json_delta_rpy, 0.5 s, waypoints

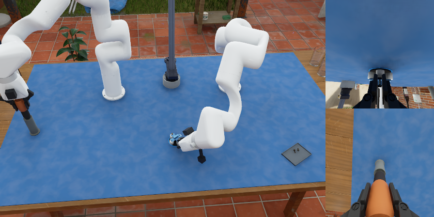R 315 -702 190, 0 0 -100, -17 98 0, 38. L 466 2 45, -56 -34 -76, 56 -83 -4, 8. Camera 1238 -154 1045, -70 6 -71, 8 100 0

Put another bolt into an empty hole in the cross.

{"right": {"position": {"x": 0.0, "y": 0.0, "z": 0.3}, "rotation": {"roll": 0.0, "pitch": -0.1, "yaw": 0.5}, "grip": 0.31}, "left": {"position": {"x": -0.1, "y": -1.0, "z": -1.0}, "rotation": {"roll": 0.0, "pitch": -0.1, "yaw": 0.0}, "grip": 0.00}}
